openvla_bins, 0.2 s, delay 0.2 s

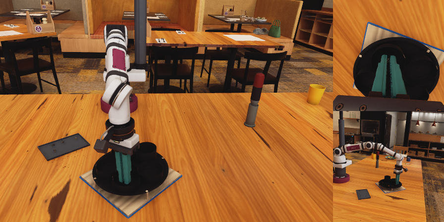R -112 180 682, 0 90 44, -89 -20 40, 6. Camera 519, 4 -90 -44

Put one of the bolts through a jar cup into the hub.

128 129 129 128 128 129 0
